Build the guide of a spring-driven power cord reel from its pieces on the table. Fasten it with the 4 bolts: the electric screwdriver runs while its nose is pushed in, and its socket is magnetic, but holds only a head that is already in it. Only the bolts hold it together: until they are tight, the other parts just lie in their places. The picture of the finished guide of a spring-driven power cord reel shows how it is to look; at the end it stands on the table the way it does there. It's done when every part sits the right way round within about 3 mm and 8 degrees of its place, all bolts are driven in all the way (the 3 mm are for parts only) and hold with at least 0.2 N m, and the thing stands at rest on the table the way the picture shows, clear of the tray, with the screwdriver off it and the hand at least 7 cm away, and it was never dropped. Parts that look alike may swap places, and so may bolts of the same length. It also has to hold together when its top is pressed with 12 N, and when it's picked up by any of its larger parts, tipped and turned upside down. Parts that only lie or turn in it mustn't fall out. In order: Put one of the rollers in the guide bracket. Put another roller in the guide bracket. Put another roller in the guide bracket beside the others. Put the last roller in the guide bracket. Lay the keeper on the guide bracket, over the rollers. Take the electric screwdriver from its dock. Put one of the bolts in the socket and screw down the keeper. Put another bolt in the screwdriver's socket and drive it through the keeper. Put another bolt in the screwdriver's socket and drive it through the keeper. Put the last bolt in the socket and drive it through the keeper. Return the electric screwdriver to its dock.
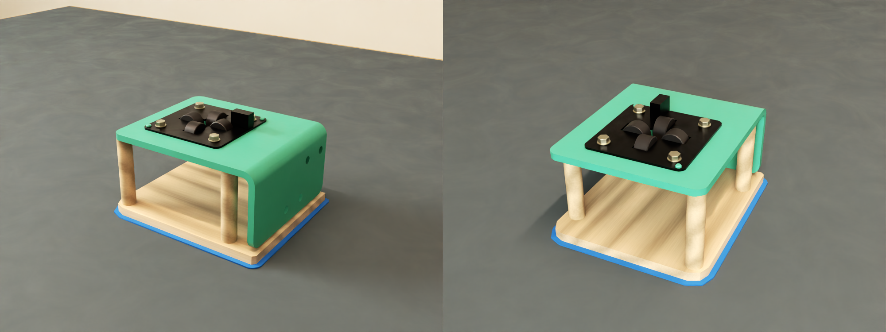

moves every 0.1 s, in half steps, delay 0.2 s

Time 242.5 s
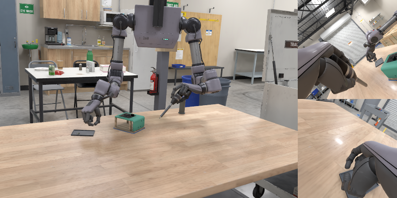C513 R431628619514598486431500428002t515534609i522559610m505543574r489540566l473538559e449577725 L547586637441577474574564522025t515472624i522432625m505432625r488457556l472460551e590574731

R467510502511514508500 L596482524522484473500i500514496m499514494
R487504500 L596482524523484474500i500514496m499514494
L595482522523484474500i500514496m499514494
L589484519520486478500i500514496m499514494
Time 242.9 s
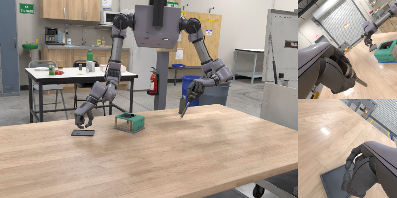C513 R423630620507599493423501436002t515534609i522559610m505543574r489540566l473538559e447576721 L568583642461590482581543540025t515472624i522432625m505432625r488457556l472460551e611565737

L572486516517488482500i500514496m499514494
L555492514513492486500i500514496m499514494
L532496508508494494500i500514496m499514494
L513498502504498498500i500514496m499514494
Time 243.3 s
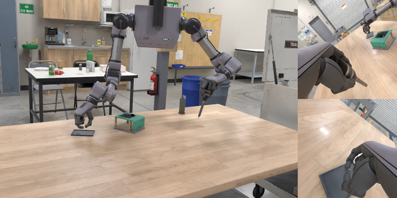C513 R423630620507600493423501436002t515534609i522559610m505543574r489540566l473538559e447576721 L585581646475596491582526551025t515472624i522432625m505432625r488457556l472460551e626554740

Li500514496m499514494
Li500514496m499514494
Li500514496m499514494
Li500514496m499514494
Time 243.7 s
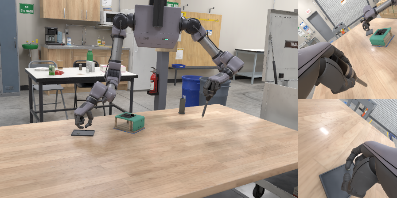C513 R423630620507600493423501436002t515534609i522559610m505543574r489540566l473538559e447576721 L586581646476597492582525552025t515472624i522432625m505432625r488457556l472460551e627552740

Li500514496m499514494 B498497496
Li500514496m499514494 B493489485
Li500514496m499514494 B486479470
Li500514496m499514494 B478469456
Li500514496m499514494 B471460444
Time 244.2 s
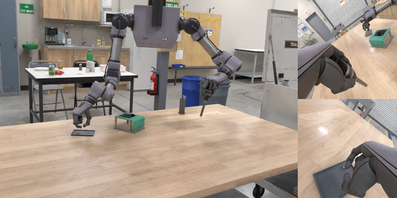C513 R414630626507600493421501439002t515534609i522559610m505543574r489540566l473538559e442576726 L578581645476597493584524549025t515472624i522432625m505432625r488457556l472460551e622552738

Lt503471489i500514496m499514494 B466454435
Li500514496m499514494 B463450428
L499498503i500514496m499514494 B462449426
Li500514496m499514494 B463450428
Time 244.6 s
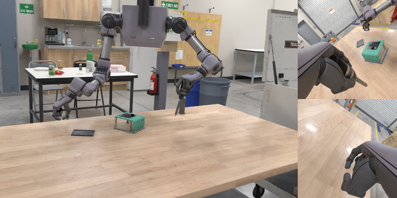C513 R373630659505600492411501455002t515534609i522559610m505543574r489540566l473538559e419576752 L538581648475597498591524532025t515472624i522432625m505432625r488457556l472460551e599552730

Li500514496m499514494 B465452432
Li500514496m499514494 B469457438
Li500514496m499514494 B474463447
Li500514496m499514494 B480473461
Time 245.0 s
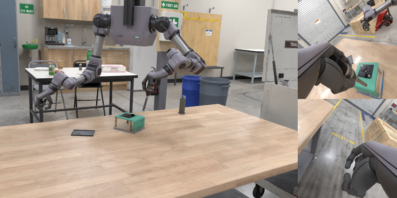C513 R337630704504599491403501474002t515534609i522559610m505543574r489540566l473538559e401576785 L496581659475597503596524513025t515472624i522432625m505432625r488457556l472460551e573552726

Li500514496m499514494 B488483476
Li500514496m499514494 B495493490
Li500514496m499514494
Li500514496m499514494
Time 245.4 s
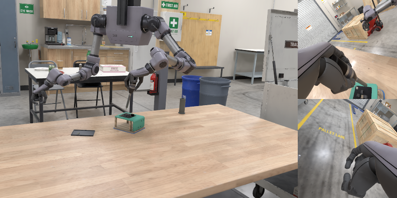C513 R325630724503600490402501482002t515534609i522559610m505543574r489540566l473538559e396576799 L480581666475597505597524505025t515472624i522432625m505432625r488457556l472460551e562552727

Li500514496m499514494
Li500514496m499514494
Li500514496m499514494
Li500514496m499514494
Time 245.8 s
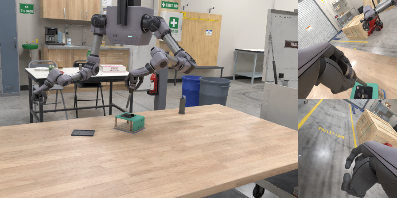C513 R326630723503600491402501482002t515534609i522559610m505543574r489540566l473538559e396576799 L481581665475597505597525505025t515472624i522432625m505432625r488457556l472460551e563552726

Li500514496m499514494
Li500514496m499514494
Li500514496m499514494
Li500514496m499514494
Li500514496m499514494
Li500514496m499514494
Li500514496m499514494
Li500514496m499514494
L502502499i500514496m499514494
L502514499i500514496m499514494
L503524501i500514496m499514494
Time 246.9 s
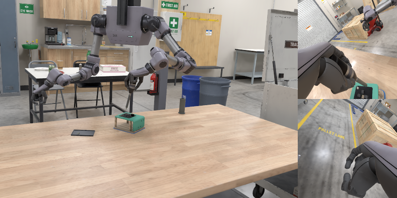C513 R326630723503600491402501482002t515534609i522559610m505543574r489540566l473538559e396576799 L481581665475597505597525505025t515472624i522432625m505432625r488457556l472460551e563552727

L503524501i500514496m499514494
L504518500i500514496m499514494
Li500514496m499514494
Li500514496m499514494
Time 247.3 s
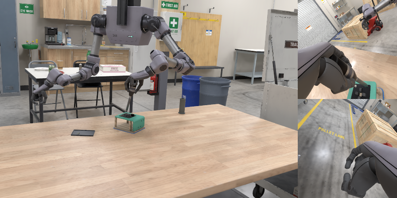C513 R326630723503600491402501482002t515534609i522559610m505543574r489540566l473538559e396576799 L482586665475597505597525505025t515472624i522432625m505432625r488457556l472460551e561554728

Li500514496m499514494
Li500514496m499514494
Li500514496m499514494
Li500514496m499514494
Li500514496m499514494
Li500514496m499514494
Li500514496m499514494
L499500498i500514496m499514494
L499504498i500514496m499514494
L499506498i500514496m499514494
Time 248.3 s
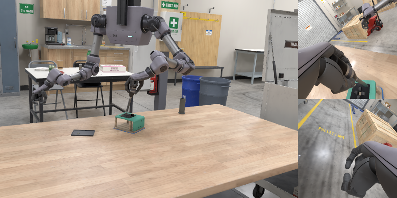C513 R326630723503600491402501482002t515534609i522559610m505543574r489540566l473538559e396576799 L482586665475597505597525505025t515472624i522432625m505432625r488457556l472460551e561554729

L500504500i500514496m499514494
L502502499i500514496m499515494
Li500514496m499515494
L504500498i500514496m499515494
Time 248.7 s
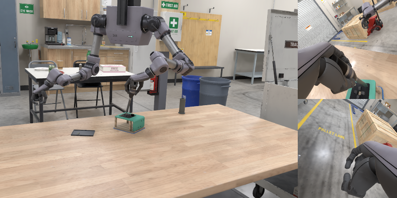C513 R326630723503600491402501482002t515534609i522559610m505543574r489540566l473538559e396576799 L482587665475597505597525505025t515472624i522432625m505432625r488457556l472460551e560555729

L506498499i500514496m499514494
L500498500500500496500i500514496m499515494
L490496503499500489500i500514496m499515494
L478496505498500483500i500515496m499515494
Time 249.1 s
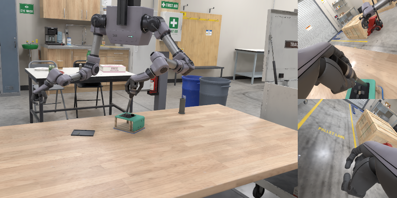C513 R326630723503600491402501482002t515534609i522559610m505543574r489540566l473538559e396576799 L482588665475597505597525505025t515472624i522432625m505432625r488457556l472460551e560555729

L473496505495500478500i500515496m499515494
L471496504495500478500i500515496m499515494
L472496503496500480500i500515496m499515494
L481496503498500483500i500514496m499515494
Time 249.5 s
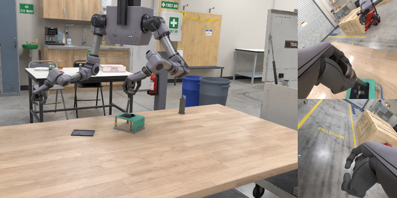C513 R326630723503600491402501482002t515534609i522559610m505543574r489540566l473538559e396576799 L478587666487599502599513505025t515472624i522432625m505432625r488457556l472460551e546565730

L491496500i500514496m499515494
Li500515496m499515494
Li500515496m499515494
Li500515496m499515494
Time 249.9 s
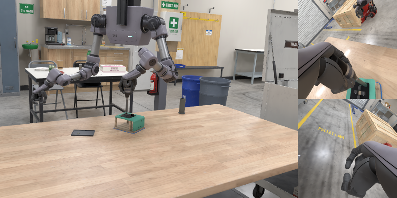C513 R326630723503600491402501482002t515534609i522559610m505543574r489540566l473538559e396576799 L475587666496600501600504505025t515472624i522432625m505432625r488457556l472460551e536569730

Li500515495m499515494
L500502500i500515495m499515494
L500506500i500515495m499515494
L500508500i500514496m499515494
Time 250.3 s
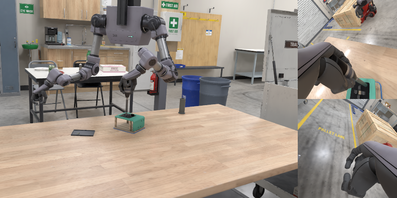C513 R326630723503600491402501482002t515534609i522559610m505543574r489540566l473538559e396576799 L475587666496600501600504505025t515472624i522432625m505432625r488457556l472460551e536569730

L500508500i500514496m499515494
L501510502t504471489i500514496m499515494
Li500514496m499515494
Li500514496m499515494
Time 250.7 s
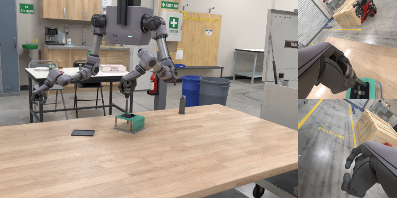C513 R326630723503600491402501482002t515534609i522559610m505543574r489540566l473538559e396576799 L475588666496600501600504505025t515472624i522432625m505432625r488457556l472460551e535569731

L502508504i500514496m499515494
Li500514496m499515494
Li500514496m499515494
Li500514496m499515494
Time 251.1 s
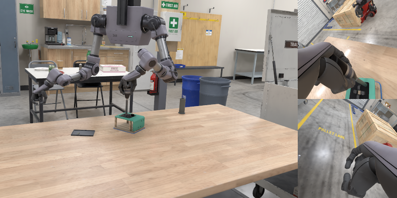C513 R326630723503600491402501482002t515534609i522559610m505543574r489540566l473538559e396576799 L475589666496600501600504505025t515472624i522432625m505432625r488457556l472460551e536569731

Li500514496m499515494
L502508504i500514496m499515494
Li500514496m499515494
Li500514496m499515494
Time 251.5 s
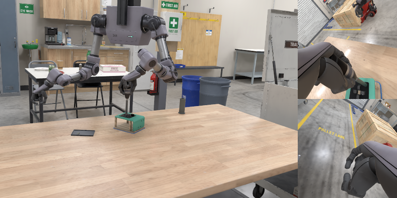C513 R326630723503600491402501482002t515534609i522559610m505543574r489540566l473538559e396576799 L475589666496600501600504505025t515471624i522432625m505432625r488457556l472460551e536569732

L501508502i500514496m499515494
Li500514496m499515494
Li500514496m499515494
Li500514496m499515494
